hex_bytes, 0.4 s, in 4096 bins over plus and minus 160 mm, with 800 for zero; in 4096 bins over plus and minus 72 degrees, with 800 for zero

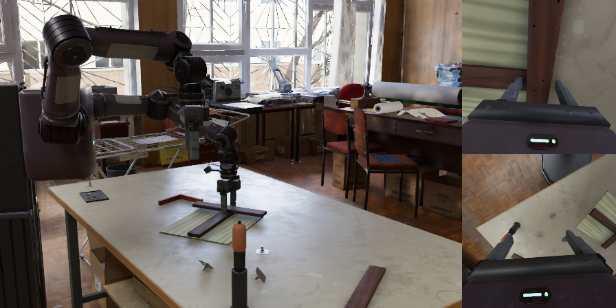R -104 270 1307, 0 100 0, -20 0 98, 110. L -12 620 1896, 0 100 0, 44 0 90, 68. Base. Camera 651, 0 21 98, 100 0 0

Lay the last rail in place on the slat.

80080080080080080000080180070380080080060C800800800
